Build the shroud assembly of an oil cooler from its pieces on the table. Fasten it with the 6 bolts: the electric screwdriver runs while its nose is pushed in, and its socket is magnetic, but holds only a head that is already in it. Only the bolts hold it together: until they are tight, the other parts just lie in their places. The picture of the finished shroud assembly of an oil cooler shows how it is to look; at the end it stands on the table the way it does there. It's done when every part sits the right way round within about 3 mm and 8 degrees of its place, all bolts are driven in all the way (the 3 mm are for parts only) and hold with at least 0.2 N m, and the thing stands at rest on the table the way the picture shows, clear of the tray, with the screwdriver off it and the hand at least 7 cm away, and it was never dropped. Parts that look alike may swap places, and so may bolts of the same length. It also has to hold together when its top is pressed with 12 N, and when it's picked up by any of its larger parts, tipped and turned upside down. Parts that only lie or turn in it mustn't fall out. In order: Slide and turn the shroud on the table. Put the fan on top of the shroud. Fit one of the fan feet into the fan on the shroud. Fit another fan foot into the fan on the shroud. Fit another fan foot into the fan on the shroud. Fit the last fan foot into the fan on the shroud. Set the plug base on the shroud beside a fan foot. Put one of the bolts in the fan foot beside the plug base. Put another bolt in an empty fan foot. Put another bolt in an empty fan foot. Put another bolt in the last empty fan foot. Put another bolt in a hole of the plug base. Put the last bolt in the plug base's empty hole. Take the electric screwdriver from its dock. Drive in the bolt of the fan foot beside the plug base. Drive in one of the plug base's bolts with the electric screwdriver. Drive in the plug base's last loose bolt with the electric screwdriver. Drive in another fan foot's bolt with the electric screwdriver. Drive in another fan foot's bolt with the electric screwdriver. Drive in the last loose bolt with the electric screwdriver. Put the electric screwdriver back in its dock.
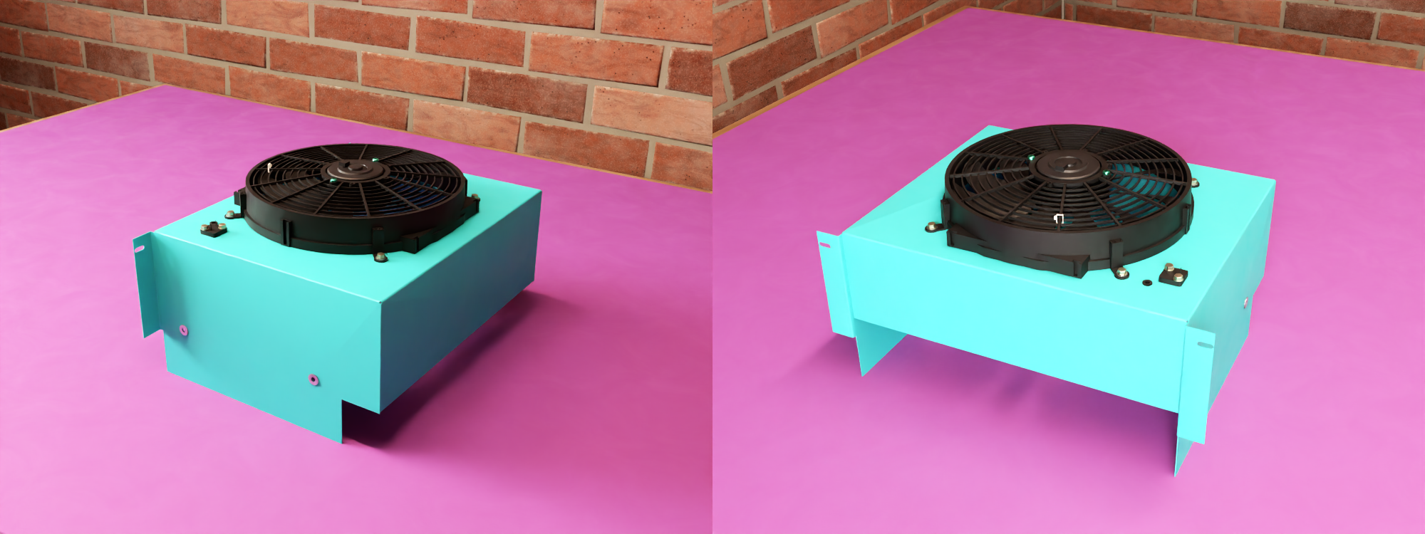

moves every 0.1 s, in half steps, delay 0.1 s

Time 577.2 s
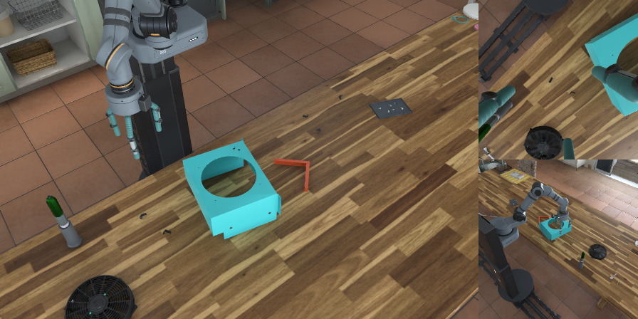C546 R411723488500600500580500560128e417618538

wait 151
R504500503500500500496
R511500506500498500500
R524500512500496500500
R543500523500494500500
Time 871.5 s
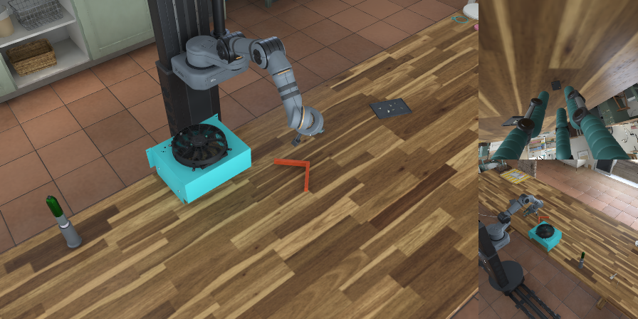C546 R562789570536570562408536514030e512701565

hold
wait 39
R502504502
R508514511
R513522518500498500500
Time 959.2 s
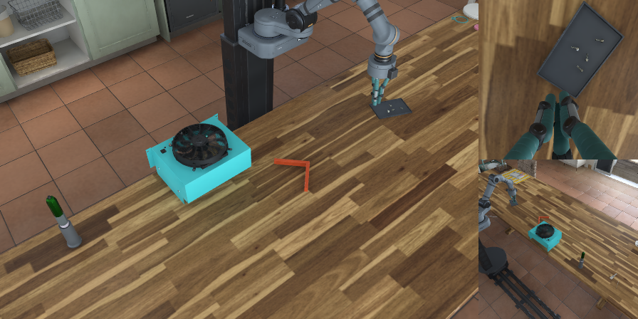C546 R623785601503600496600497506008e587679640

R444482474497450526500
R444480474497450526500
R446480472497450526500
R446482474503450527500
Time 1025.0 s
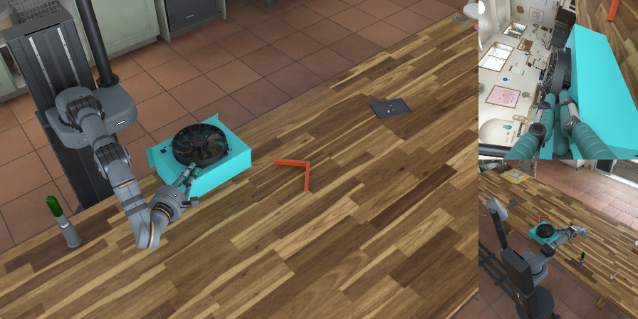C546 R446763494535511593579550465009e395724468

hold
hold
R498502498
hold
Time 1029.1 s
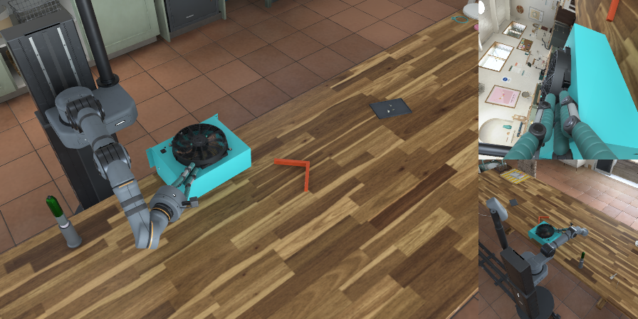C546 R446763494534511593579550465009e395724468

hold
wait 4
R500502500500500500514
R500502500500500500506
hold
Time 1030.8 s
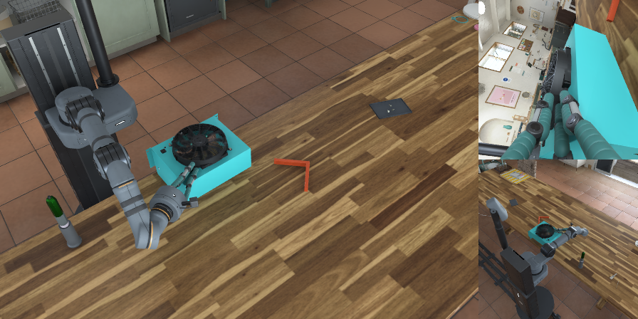C546 R446763494535511593579550465014e395724468

hold
hold
hold
hold
hold
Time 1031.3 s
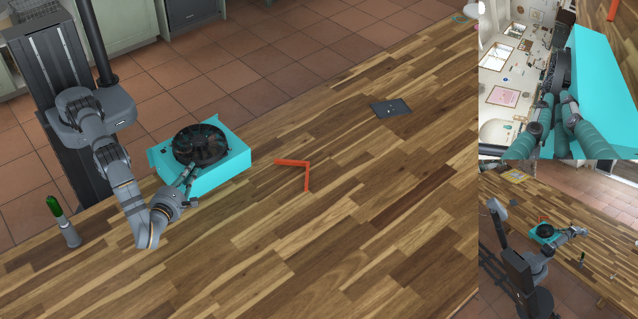C546 R446763494535511593579550465014e395724468

hold
hold
hold
hold
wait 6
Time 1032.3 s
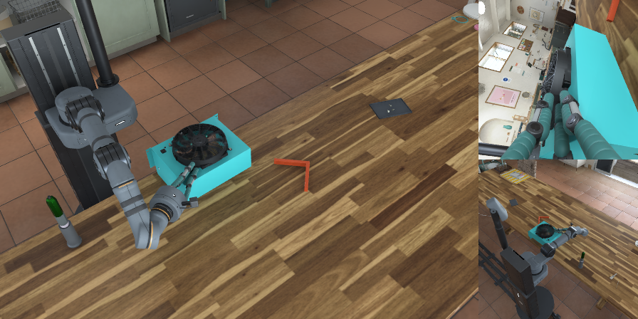C546 R446763494535511593579550465014e395724468

hold
hold
hold
hold
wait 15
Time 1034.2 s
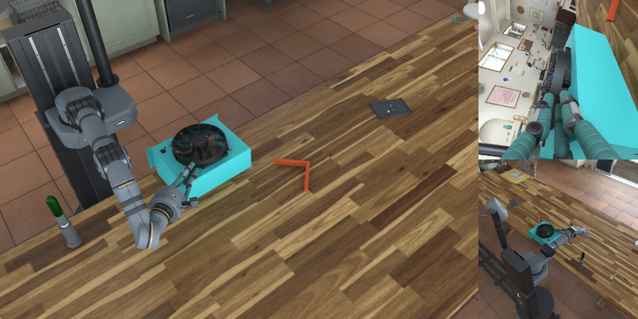C546 R446763494535511593579550465014e395724468

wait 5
R500498500
R500494498
R501484494
R499472492
R499468492489500504500
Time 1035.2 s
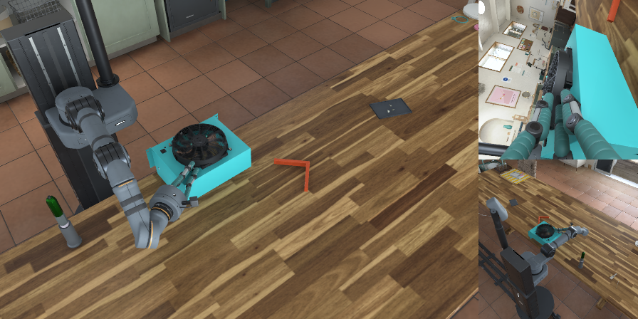C546 R446762494534511593579550465015e394723468

R503470494476500512500e496426514
R509470495463502518500
R509470493454502523500
R511474496449502526500
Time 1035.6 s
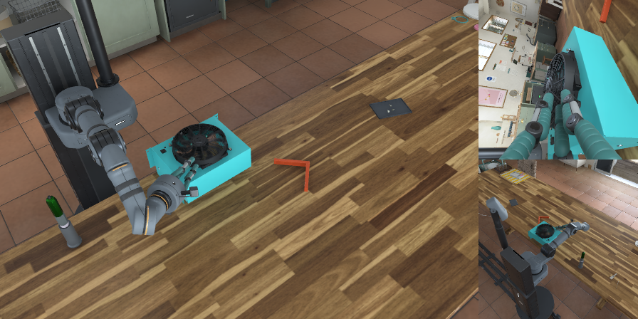C546 R447755492533529590575549456015e394709471

R514478498449502527500
R523484495450502525500
R536494491448504524500
R538502490448504522500
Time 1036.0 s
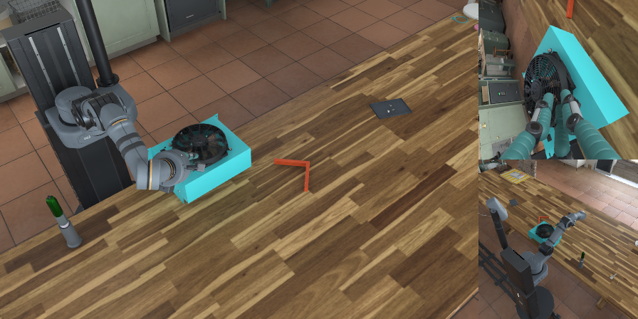C546 R450750491526566570565542437015e397689486

R532504491448506522500
R530504490448506522500
R532504491448506522500
R534504491448506522500
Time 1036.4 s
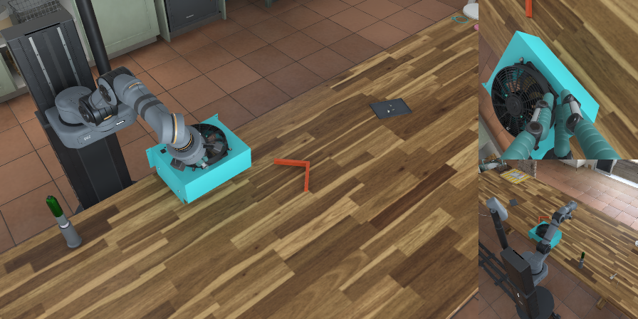C546 R457750488515591538556524421015e405681502

R530504490448506522500
R534516491461504518500
R544538493478502509500
R540568492491500503500
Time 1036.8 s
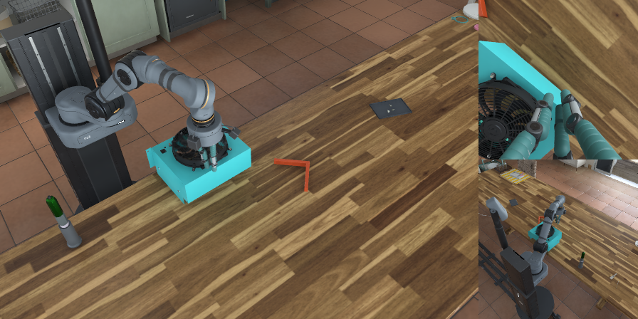C546 R465751486501600503550502414015e415680516

R525588498
R512598502
R506600501
R504592499
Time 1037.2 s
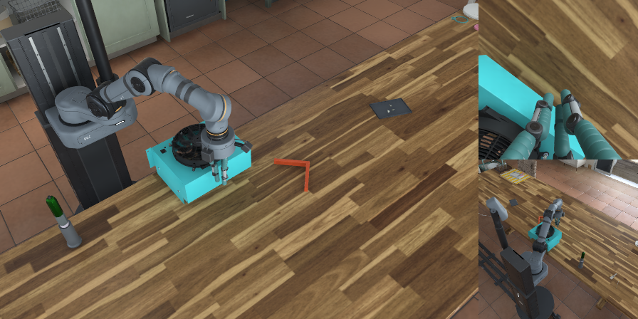C546 R471769486499600500550500414015e422687516

R504580501
R504558501
R502538500500500500500
R500520500
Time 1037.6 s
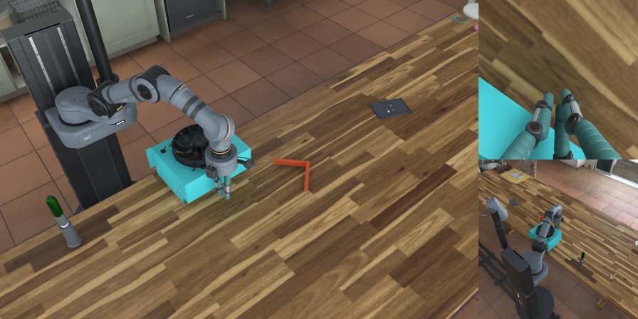C546 R472786485500600500550500414015e425692515

hold
R500500500
hold
hold
hold
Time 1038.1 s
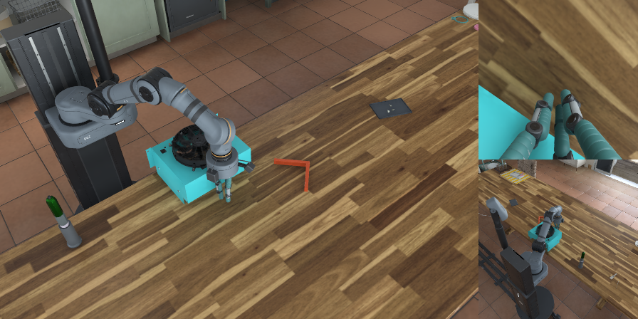C546 R472788485500600500550500414015e426694515

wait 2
B500503500
B500508500
B500514500
B500519500
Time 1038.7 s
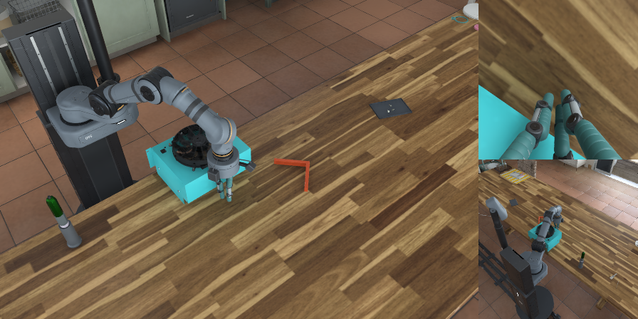C546 R474788486500600500550500414015e427693516

B500525500
B500530500
B500535500
B500540500
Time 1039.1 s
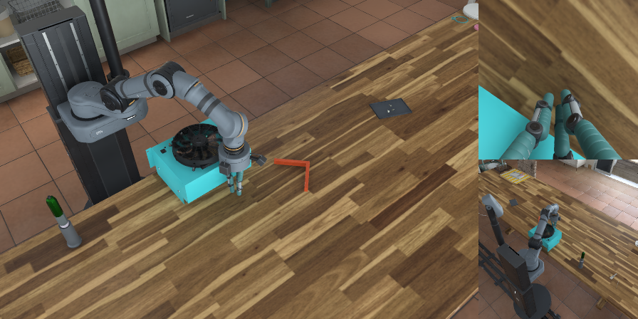C546 R484788493500600500550500414015e435693522

B500545501
B500549501
B500553500
B500557500
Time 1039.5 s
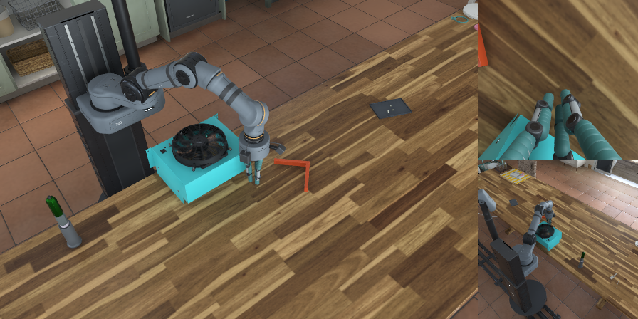C546 R500788506500600500551500414015e451694533

B500560500
B500563500
B499566500
B499568501
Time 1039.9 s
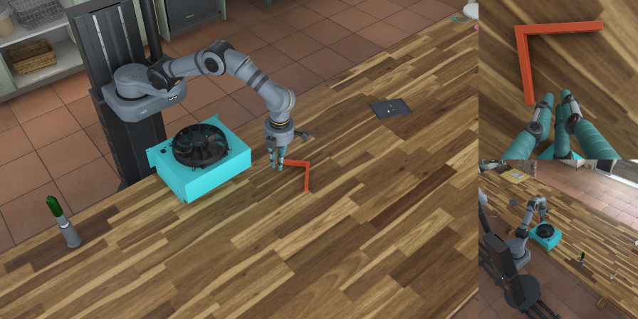C546 R522788522500600500551500414015e472694549

B501570501
B501572500
B499573500
B499573500
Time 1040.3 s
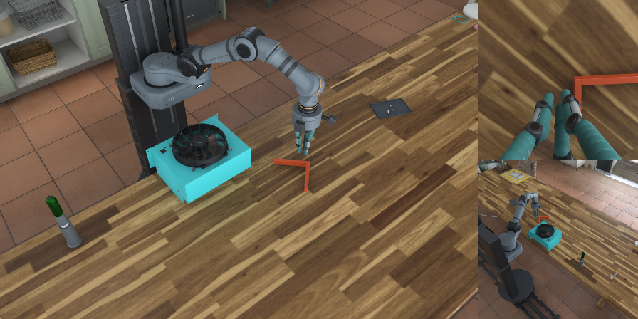C546 R547788540499600500551500414015e497694567

B500573501
B500573501
B500572500
B500571500
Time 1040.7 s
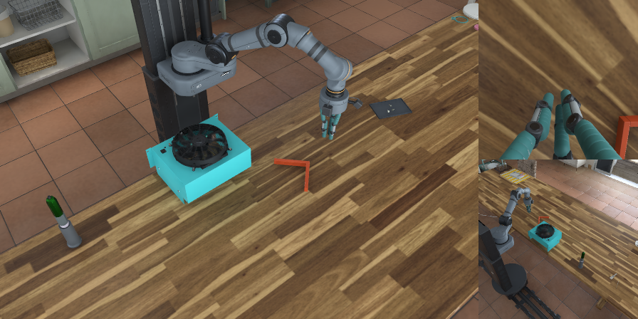C546 R573788560499600500551500414015e523694587

B500569500
B501568500
B500565500
B499562501
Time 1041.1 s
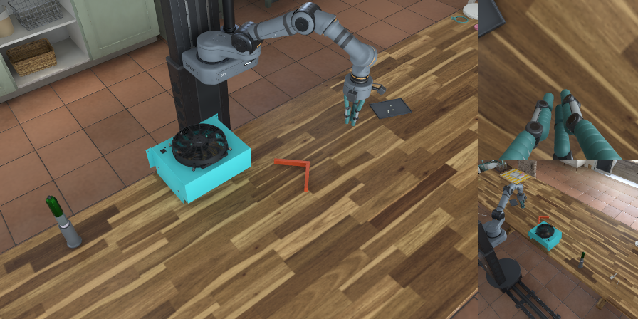C546 R598788578500600500551500414015e548694605

B500559501
B501556500
B501552500
B500547500
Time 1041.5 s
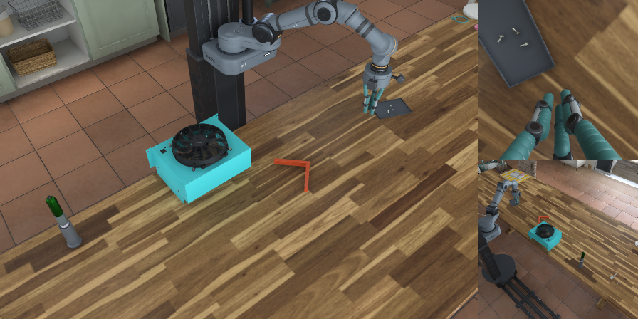C546 R619788593499600500551500414015e569694621

B500543500
B500538500
B500533500
B500528500
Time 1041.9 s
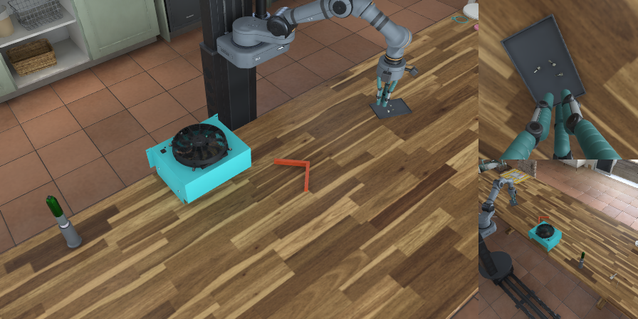C546 R633788604499600500551500414015e585694632

B500523500
B500518501
B500512501
B500506500
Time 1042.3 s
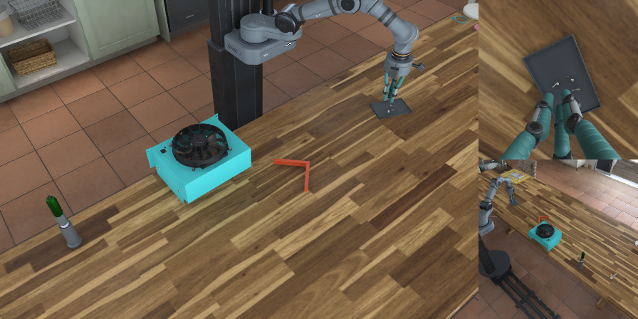C546 R641788610499600500551500414015e593694639

hold
hold
hold
hold
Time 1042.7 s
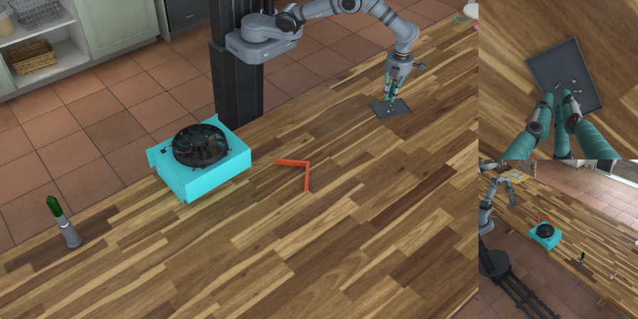C546 R641788611500600500551500414015e594694640

hold
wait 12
R502502498498500498500
R507506495493498495500
R513512492485494491500
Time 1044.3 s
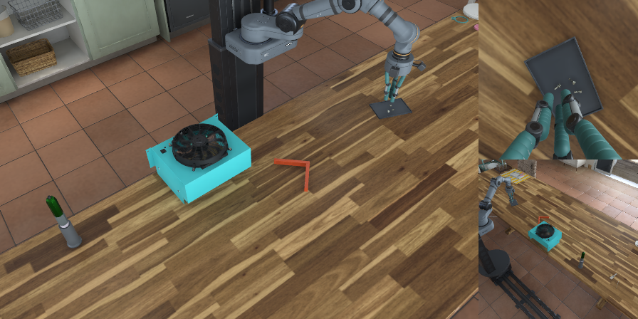C546 R642789610501600499551498414015e594693640

R518518489476492486500
R516522490478494486500
R511522496
R505520497
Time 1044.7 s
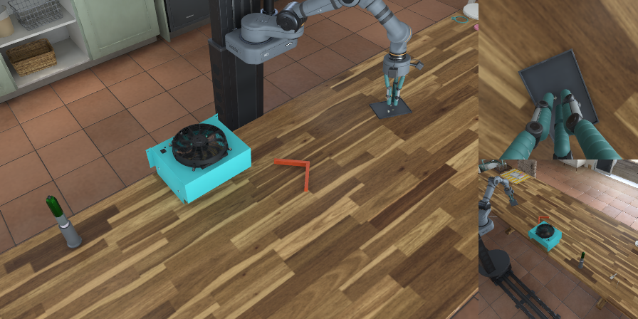C546 R645793609510598485554482418015e594690645

R502514498
R502506500498498500500
hold
R500500500500500500500
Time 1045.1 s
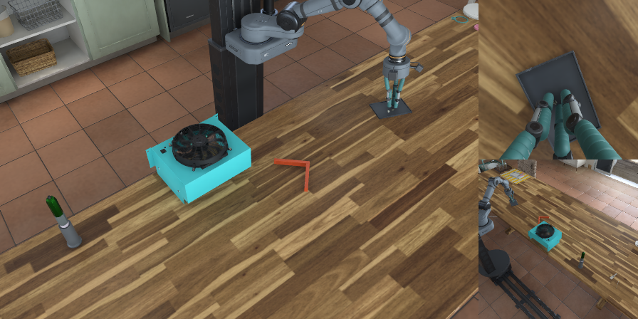C546 R646795608510598484555482418015e595691645

hold
hold
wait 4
R500502500
hold
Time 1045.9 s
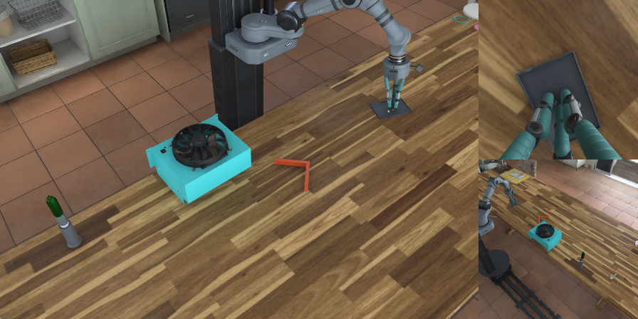C546 R646795608510598485555482418015e595691645

R500504500
hold
R498504500
hold
